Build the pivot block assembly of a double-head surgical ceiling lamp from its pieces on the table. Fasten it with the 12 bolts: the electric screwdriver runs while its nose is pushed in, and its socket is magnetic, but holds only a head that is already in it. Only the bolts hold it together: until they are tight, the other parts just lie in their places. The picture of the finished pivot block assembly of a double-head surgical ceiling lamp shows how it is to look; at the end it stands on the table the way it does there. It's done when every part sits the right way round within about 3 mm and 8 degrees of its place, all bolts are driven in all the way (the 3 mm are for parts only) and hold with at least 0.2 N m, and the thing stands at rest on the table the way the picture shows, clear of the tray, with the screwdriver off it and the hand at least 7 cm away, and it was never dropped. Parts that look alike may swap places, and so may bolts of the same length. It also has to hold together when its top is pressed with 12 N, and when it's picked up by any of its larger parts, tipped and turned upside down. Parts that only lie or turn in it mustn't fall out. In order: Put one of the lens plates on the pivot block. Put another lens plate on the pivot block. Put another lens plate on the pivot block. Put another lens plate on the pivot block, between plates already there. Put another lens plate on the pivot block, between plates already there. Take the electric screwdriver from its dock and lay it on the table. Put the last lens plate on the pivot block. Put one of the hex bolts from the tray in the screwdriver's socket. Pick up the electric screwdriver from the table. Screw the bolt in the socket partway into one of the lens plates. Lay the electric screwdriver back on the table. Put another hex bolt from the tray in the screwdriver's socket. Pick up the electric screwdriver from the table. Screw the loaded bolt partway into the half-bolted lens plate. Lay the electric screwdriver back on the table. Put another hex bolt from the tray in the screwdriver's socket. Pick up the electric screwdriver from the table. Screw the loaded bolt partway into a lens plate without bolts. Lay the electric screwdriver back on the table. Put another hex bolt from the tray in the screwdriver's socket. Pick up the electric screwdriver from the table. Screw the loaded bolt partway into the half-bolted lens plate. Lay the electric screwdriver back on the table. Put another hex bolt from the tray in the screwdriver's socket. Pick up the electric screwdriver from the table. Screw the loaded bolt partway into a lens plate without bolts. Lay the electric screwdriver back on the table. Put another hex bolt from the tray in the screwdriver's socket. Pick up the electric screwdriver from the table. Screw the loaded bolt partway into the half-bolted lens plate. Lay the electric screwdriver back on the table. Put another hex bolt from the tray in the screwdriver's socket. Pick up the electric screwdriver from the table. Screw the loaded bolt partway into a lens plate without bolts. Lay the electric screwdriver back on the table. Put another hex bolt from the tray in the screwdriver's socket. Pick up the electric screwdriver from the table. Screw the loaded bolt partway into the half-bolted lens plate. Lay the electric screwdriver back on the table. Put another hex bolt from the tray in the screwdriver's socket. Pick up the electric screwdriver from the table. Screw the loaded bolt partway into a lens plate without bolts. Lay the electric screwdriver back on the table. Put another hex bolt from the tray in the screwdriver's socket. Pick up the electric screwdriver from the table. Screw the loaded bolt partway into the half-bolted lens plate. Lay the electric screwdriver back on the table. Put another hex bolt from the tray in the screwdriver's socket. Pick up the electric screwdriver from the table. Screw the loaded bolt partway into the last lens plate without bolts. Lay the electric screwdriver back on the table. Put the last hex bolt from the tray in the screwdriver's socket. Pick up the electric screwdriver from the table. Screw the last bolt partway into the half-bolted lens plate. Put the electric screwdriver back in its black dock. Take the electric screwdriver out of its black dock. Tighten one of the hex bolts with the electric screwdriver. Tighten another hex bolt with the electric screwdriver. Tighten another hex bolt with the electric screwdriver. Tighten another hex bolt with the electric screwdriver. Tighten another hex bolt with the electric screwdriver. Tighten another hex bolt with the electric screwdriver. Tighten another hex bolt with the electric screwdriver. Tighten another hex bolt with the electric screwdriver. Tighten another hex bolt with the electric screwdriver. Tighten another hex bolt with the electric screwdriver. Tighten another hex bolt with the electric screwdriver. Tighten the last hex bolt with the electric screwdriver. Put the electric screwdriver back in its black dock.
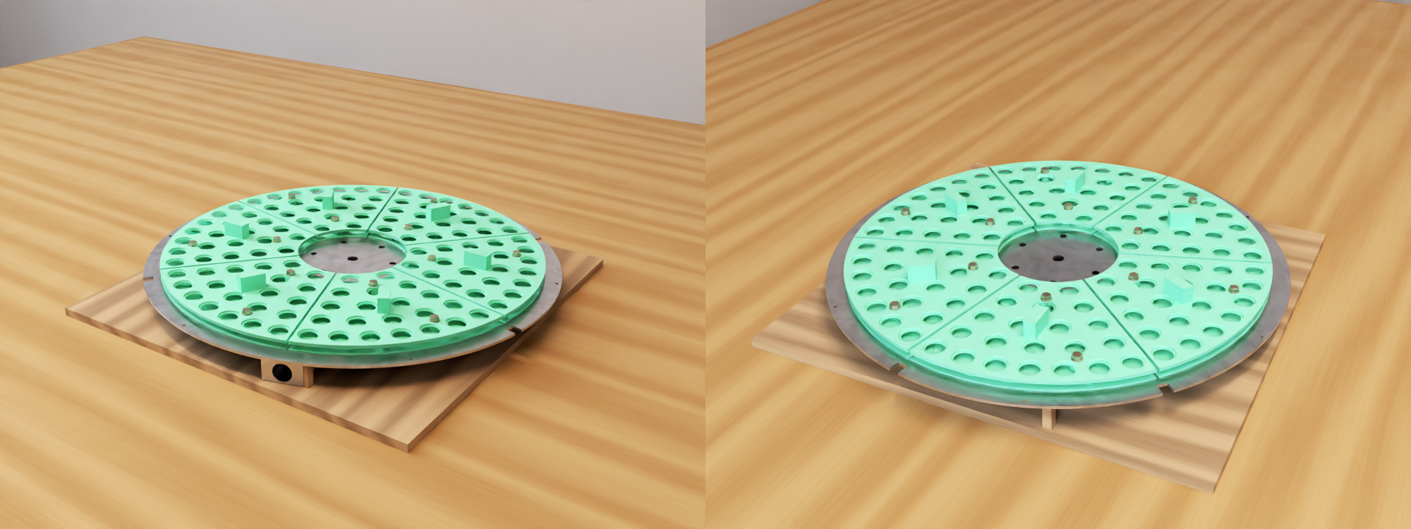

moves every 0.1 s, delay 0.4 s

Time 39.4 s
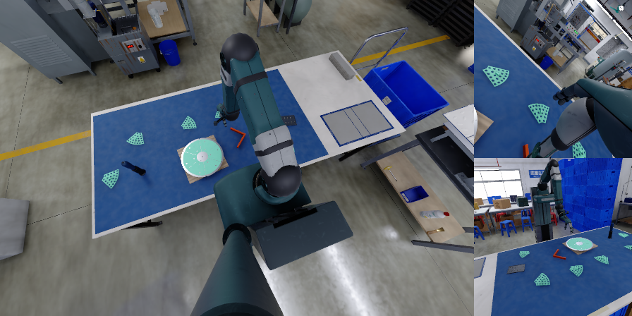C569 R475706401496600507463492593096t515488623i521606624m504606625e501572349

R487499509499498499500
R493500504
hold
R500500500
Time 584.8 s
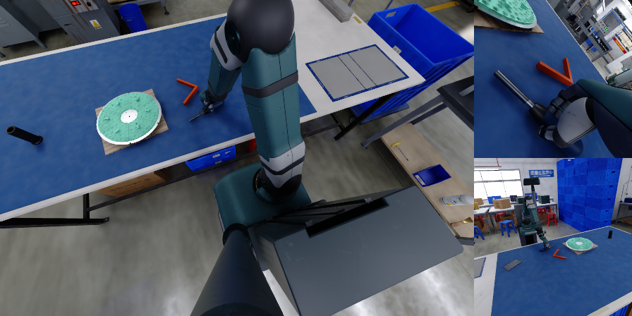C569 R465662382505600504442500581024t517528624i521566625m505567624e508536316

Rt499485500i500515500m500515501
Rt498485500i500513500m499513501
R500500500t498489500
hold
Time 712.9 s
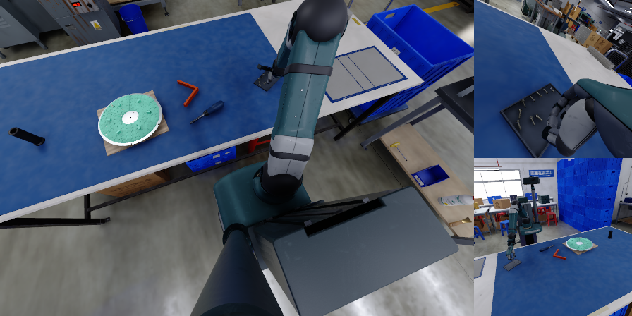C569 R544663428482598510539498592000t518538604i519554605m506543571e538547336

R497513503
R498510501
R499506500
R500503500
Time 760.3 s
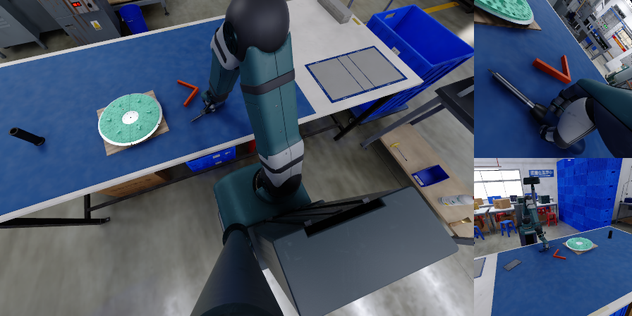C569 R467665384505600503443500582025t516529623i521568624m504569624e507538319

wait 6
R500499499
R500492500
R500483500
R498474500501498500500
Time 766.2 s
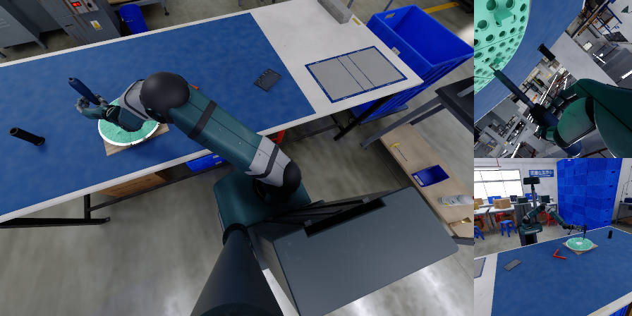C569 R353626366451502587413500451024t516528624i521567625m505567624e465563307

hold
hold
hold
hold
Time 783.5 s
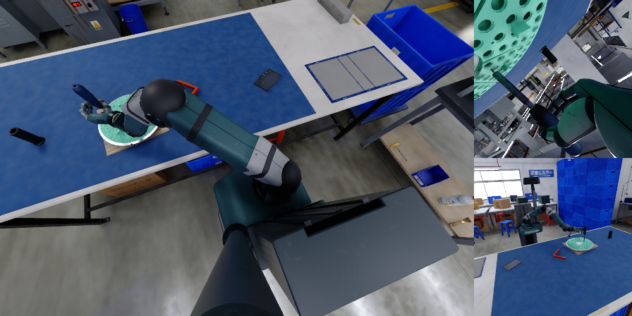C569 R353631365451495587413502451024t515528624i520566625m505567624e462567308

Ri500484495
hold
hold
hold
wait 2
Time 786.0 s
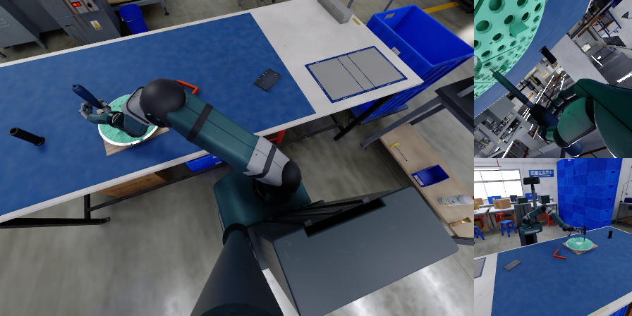C569 R353631364450495587413502450024t516528624i521567625m505567624e462567307

hold
R500499500
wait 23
R501499500
hold
R501499500i500483494
R501500500
hold
hold
Rt502526491
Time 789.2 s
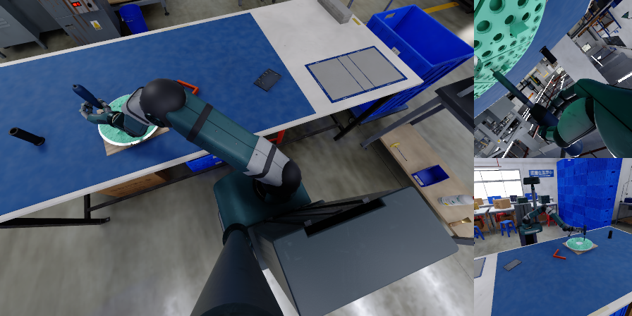C569 R353631364450495587413502450024t516528624i521567625m505567624e462567307

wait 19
R500499500
R499498501
hold
hold
hold
hold
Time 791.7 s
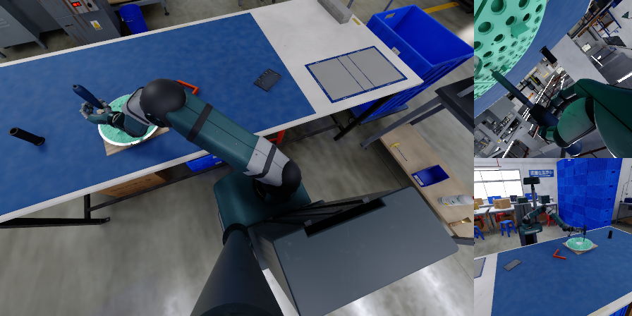C569 R353631364450495587413502450024t516528624i522566625m505567624e462567308

hold
hold
Rt503526490
hold
hold
Ri498483494
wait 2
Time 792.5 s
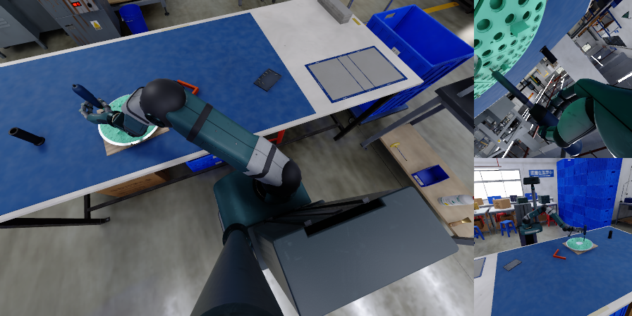C569 R353631364451495587413502451024t516528624i522566625m505567624e462567308

Ri499482494
hold
hold
hold
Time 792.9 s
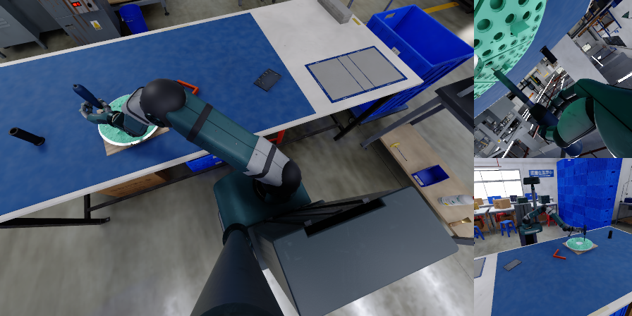C569 R353631365451495587413502451024t517528624i521567625m505567624e462567308

Rt501526490
hold
hold
Rt501526491
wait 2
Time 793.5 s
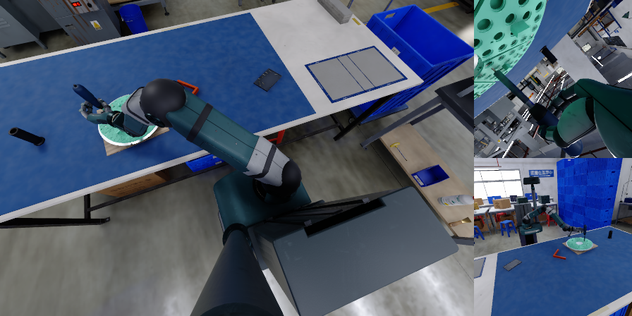C569 R353631365451495587413502451024t517528624i521567625m505567624e462567308

hold
hold
Rt501525491
hold
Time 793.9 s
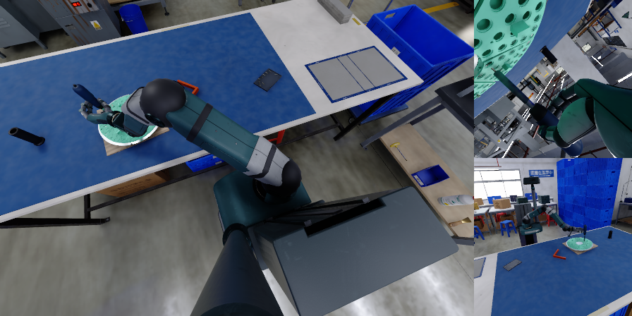C569 R353631364451495587413502451024t516528624i521567625m505567624e462567308

Ri500483495
hold
hold
Ri499483494
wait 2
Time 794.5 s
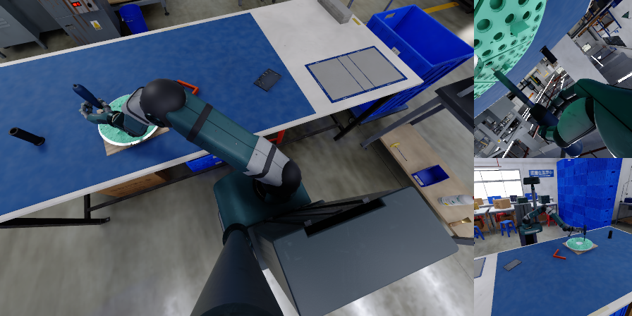C569 R353631364451495587413502451024t516528624i521567625m505567624e462567308

hold
hold
hold
hold
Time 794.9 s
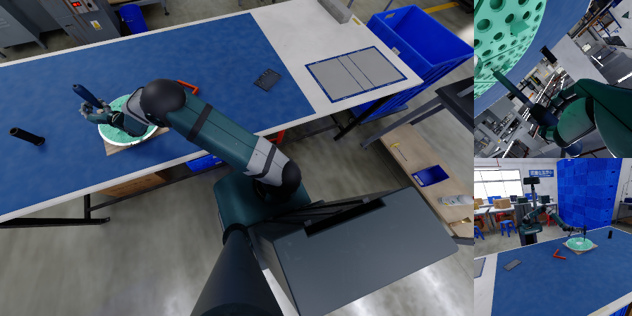C569 R353631364451495587413502451024t516528624i522567625m505567624e462567308

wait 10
Rm500492498
hold
hold
Rm500492497
hold
Rt500524492i499484495
hold
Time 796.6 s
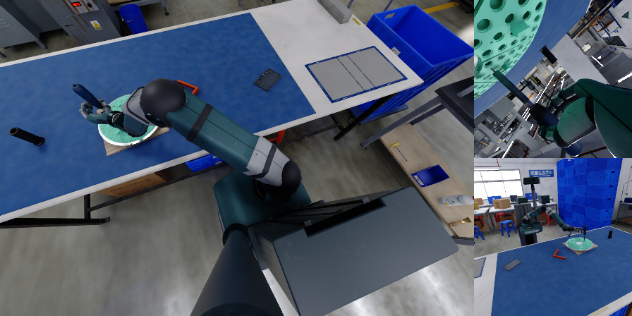C569 R353631364451495587413502451024t516528624i522567625m505567625e462567308

Rm500493497
hold
Rt501524492
hold
Rt502525491m500492497
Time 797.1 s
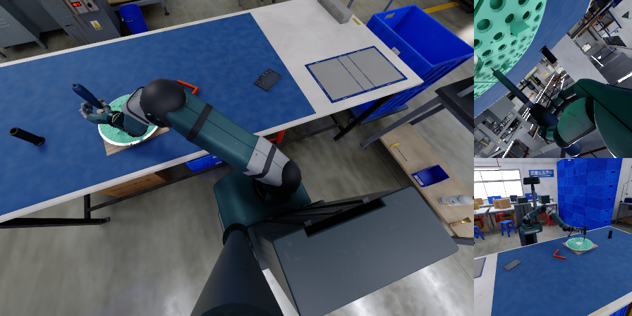C569 R353631364451495587413502451024t516528624i521567625m505567625e462567308

Ri499483495
hold
Rt502526490i499483494
hold
Rt502525491
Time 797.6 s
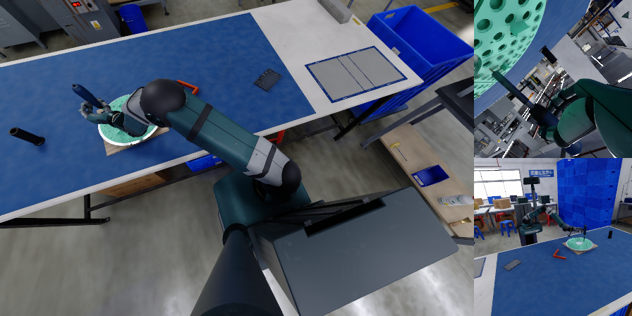C569 R353631364451495587413502451024t515528624i521567625m505568624e462567308

hold
Rt502525491m500491497
hold
hold
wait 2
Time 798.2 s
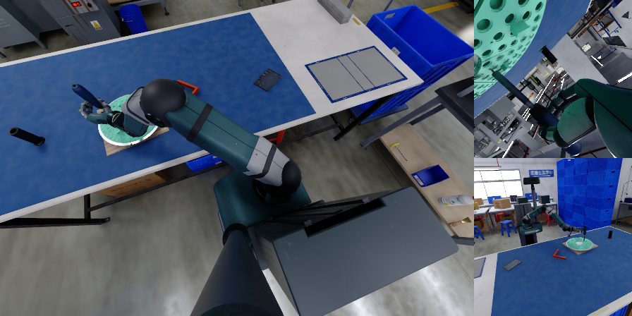C569 R353631364451495587413502451024t516528624i521567625m505568624e462567308

hold
hold
hold
hold
hold
R500500500
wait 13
R500500500
R500502500
R500502500
hold
hold
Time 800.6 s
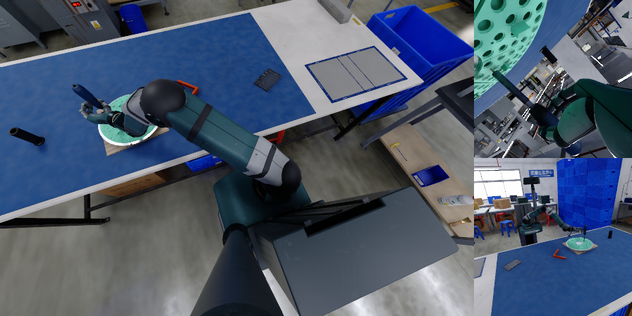C569 R353631365451495587413502451024t516528624i521567625m505568624e462567308

hold
Rt503526491
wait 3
Rt503525491
hold
hold
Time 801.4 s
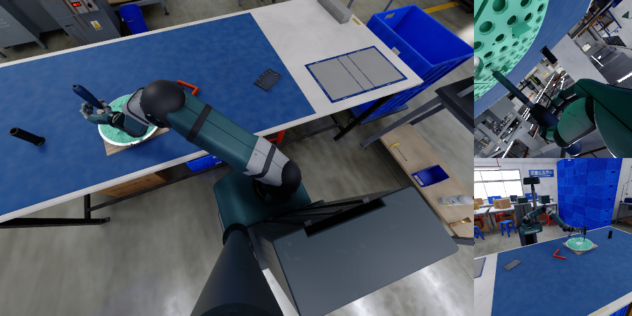C569 R352631365451495587413501451024t515528624i521567625m505568624e462568308

hold
hold
hold
hold
R500498500
R500497500
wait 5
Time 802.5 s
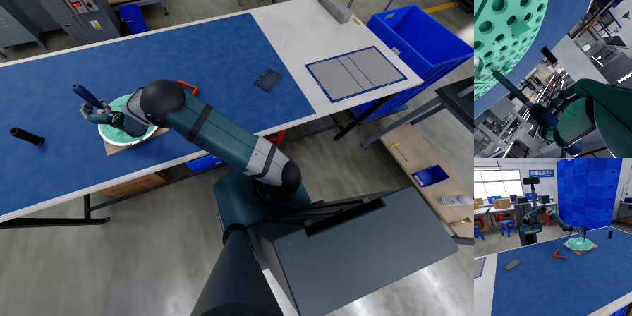C569 R353631365450495587413502451024t516528624i521567625m505567624e462568308

Ri499483495
R501499500
Rm500492497
hold
Rt502524491
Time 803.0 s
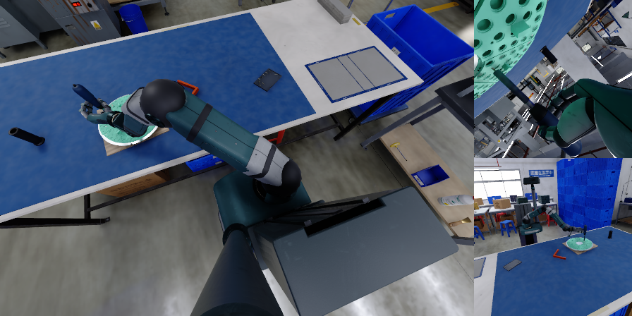C569 R353631365450495587413502451024t516528624i521567625m505567624e462568308

Ri499484495
Rt502524492
hold
hold
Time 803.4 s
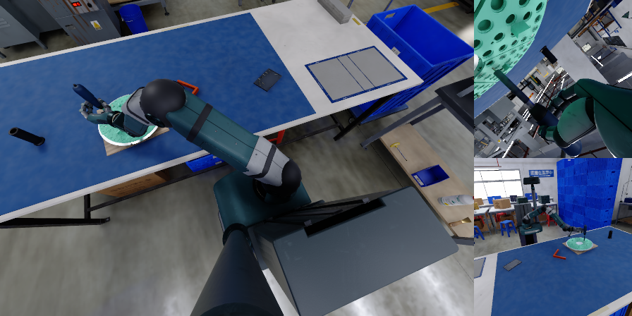C569 R353631365451495587413502451024t516528624i521567625m504567624e462567308

hold
hold
Rt501524492
hold
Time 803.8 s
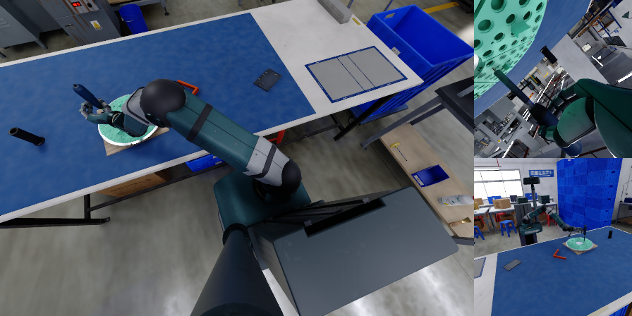C569 R353631365451495587413502451024t516528624i521567625m504567624e462567308

hold
Rt501523492
hold
hold
Rt501524492
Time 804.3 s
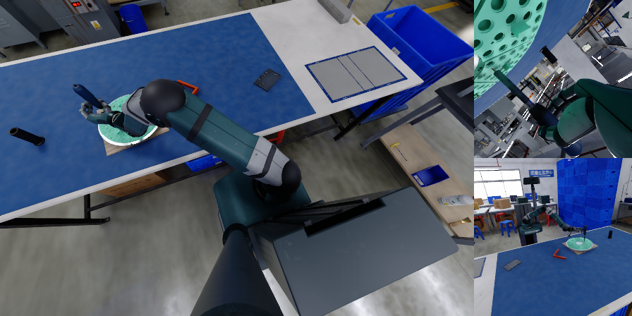C569 R353631365451495587413502451024t516528624i521567625m504567624e462567308

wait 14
Rt500524492
hold
hold
hold
hold
hold
hold
hold
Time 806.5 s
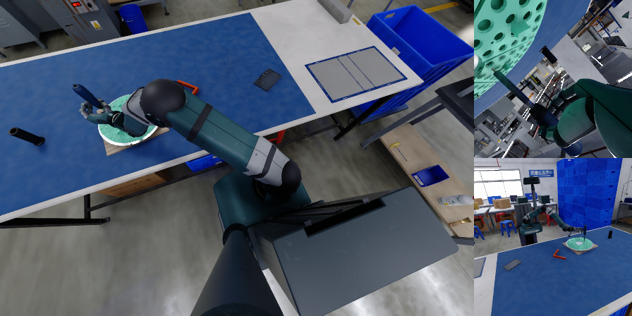C569 R353631365451495587413502451024t516528624i521567625m504567624e462567308

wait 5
R501499500
R502499501
hold
hold
R501499500
hold
hold
hold
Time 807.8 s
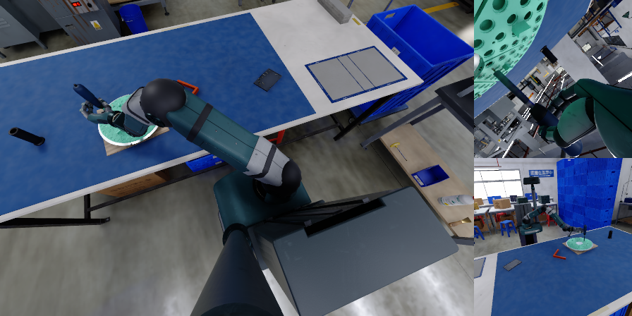C569 R353631365451495587413502451024t516528624i521567625m504567624e462567308

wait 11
Rt500524492
hold
hold
hold
hold
hold
hold
hold
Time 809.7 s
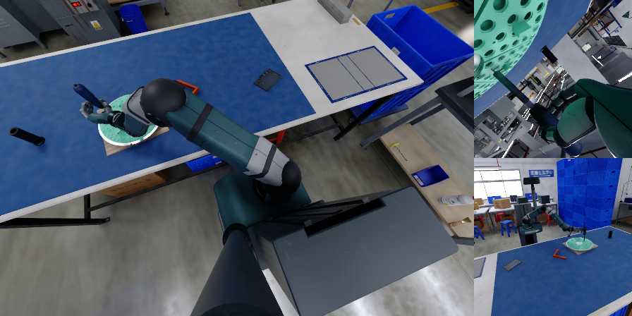C569 R353631365451495587413502451024t515528624i521567625m504567624e462567308

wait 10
R501499499
hold
hold
R500499500
hold
hold
hold
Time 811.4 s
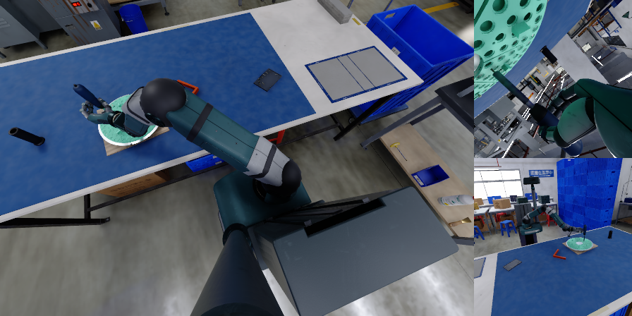C569 R353631365451495587413502451024t515528624i521567625m504567624e462567308

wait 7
R500501500
R500503500
hold
hold
hold
hold
hold
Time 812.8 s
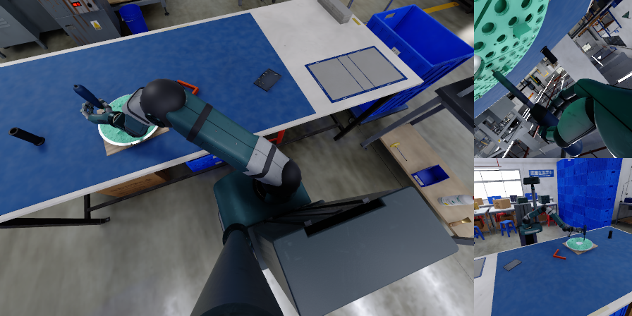C569 R353631365451495587413501451024t515528624i521567625m504567624e462568308

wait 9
R501498500t502524492
R501497500
R500496500
R500497500
hold
hold
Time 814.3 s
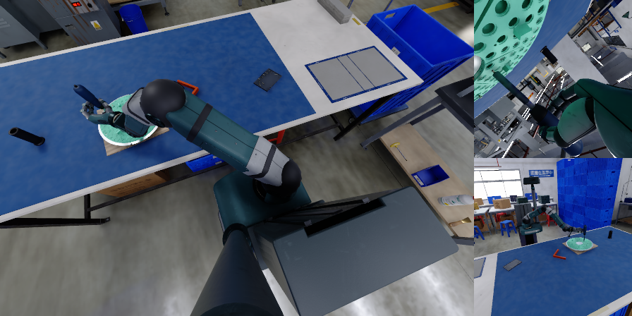C569 R353631365451495587413501451024t515528624i521567625m504567624e462567308

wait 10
R500500500
R500502500
R500502500
hold
R501500500
